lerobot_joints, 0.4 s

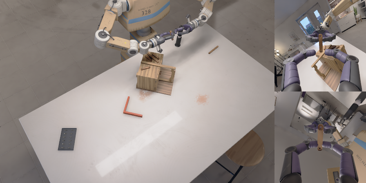R joints 89 55 -104 111 10 34 -38, 393 -65 1079, 2 100 1, -87 2 -49, 7, tips 0 -13 129, 0 11 130. L joints 66 35 -69 102 -19 24 129, 405 -34 1063, -1 -100 0, -87 1 -49, 22, tips 0 19 130, 0 -19 130. Torso joints 439. Base. Camera 1189 -945 2135, -44 33 -84, 59 81 0
{"right_j1.pos": 89.1, "right_j2.pos": 55.1, "right_j3.pos": -103.6, "right_j4.pos": 111.0, "right_j5.pos": 10.3, "right_j6.pos": 33.7, "right_j7.pos": -37.9, "right_grip.pos": 5, "right_thumb_x.pos": 0.0, "right_thumb_y.pos": -12.7, "right_thumb_z.pos": 129.3, "right_index_x.pos": 0.0, "right_index_y.pos": 10.7, "right_index_z.pos": 129.7, "left_j1.pos": 66.5, "left_j2.pos": 35.2, "left_j3.pos": -68.7, "left_j4.pos": 102.5, "left_j5.pos": -18.9, "left_j6.pos": 24.0, "left_j7.pos": 129.5, "left_grip.pos": 17, "left_thumb_x.pos": 0.0, "left_thumb_y.pos": 19.5, "left_thumb_z.pos": 129.7, "left_index_x.pos": 0.0, "left_index_y.pos": -19.1, "left_index_z.pos": 130.3, "t1.pos": 439.3, "forward.pos": 0.0, "left.pos": 0.0, "turn_left.pos": 0.0}

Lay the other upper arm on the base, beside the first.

{"right_j1.pos": 97.7, "right_j2.pos": 57.2, "right_j3.pos": -105.1, "right_j4.pos": 108.7, "right_j5.pos": -2.4, "right_j6.pos": 36.9, "right_j7.pos": -32.9, "right_grip.pos": 0, "right_thumb_x.pos": 0.0, "right_thumb_y.pos": -5.1, "right_thumb_z.pos": 125.2, "right_index_x.pos": 0.0, "right_index_y.pos": -2.1, "right_index_z.pos": 122.7, "left_j1.pos": 72.7, "left_j2.pos": 41.0, "left_j3.pos": -68.4, "left_j4.pos": 106.1, "left_j5.pos": -26.8, "left_j6.pos": 24.1, "left_j7.pos": 133.7, "left_grip.pos": 18, "left_thumb_x.pos": 0.0, "left_thumb_y.pos": 19.4, "left_thumb_z.pos": 129.7, "left_index_x.pos": 0.0, "left_index_y.pos": -19.2, "left_index_z.pos": 130.2, "t1.pos": 439.3, "forward.pos": 0.0, "left.pos": 0.0, "turn_left.pos": 0.0}
